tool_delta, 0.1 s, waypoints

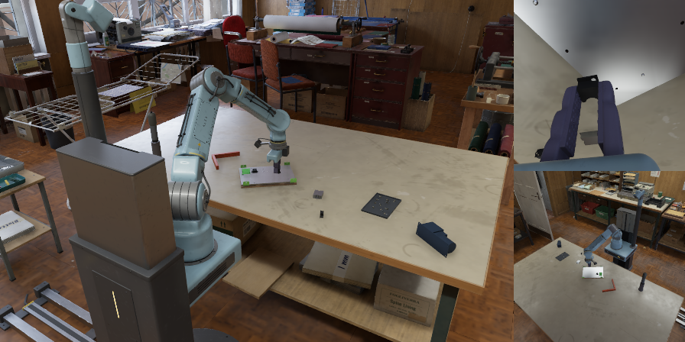R 69 715 1480, 0 100 0, 34 1 94, 18. Base. Camera 1543, -1 44 90, 100 2 0

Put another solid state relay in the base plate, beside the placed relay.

R516511501500500491492 B500500500
